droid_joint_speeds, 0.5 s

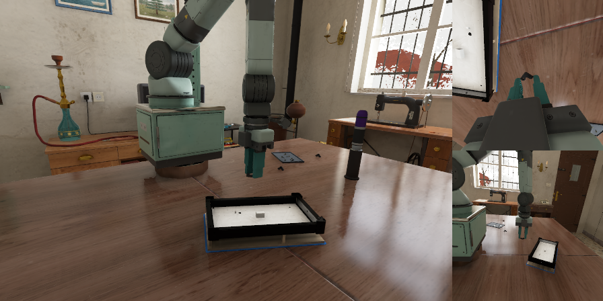R joints -26 43 -7 133 49 7 64, 319 81 79, 0 0 -100, -100 4 0, 25. Camera 793 -322 307, -81 53 -27, 54 84 2

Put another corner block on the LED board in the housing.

[0.38, -0.01, -0.11, 0.04, 0.39, 0.05, 0.34, 0.76]
